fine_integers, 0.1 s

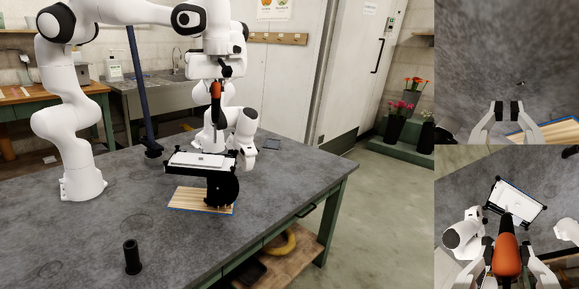R 472 19 470, 2 -1 -100, -34 -94 0, 34. L 374 238 67, -25 1 -97, 94 -24 -25, 10. Camera 1132 -550 649, -69 60 -41, 65 76 2
47175,1889,46969,30925,-5435,362,3416,37364,23825,6697,-23362,-18195,2895,1000

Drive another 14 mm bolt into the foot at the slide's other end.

47164,1872,47075,30923,-5438,368,13,37013,23357,6314,-25644,-15630,2100,1000
